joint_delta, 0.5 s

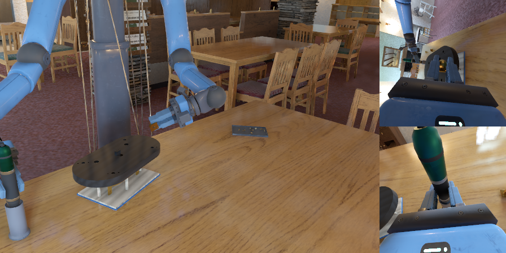R joints 34 31 45 68 -52 93, 702 -435 131, 85 31 -43, 34 -94 0, 30. L joints -2 14 71 68 -96 7, 484 -7 147, -16 -92 -35, -18 38 -91, 20. Torso joints 724. Base. Camera 1478 -372 573, -83 41 -38, 43 90 3

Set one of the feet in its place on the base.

R500498505500501502470 L503472496592608754480 B500500500
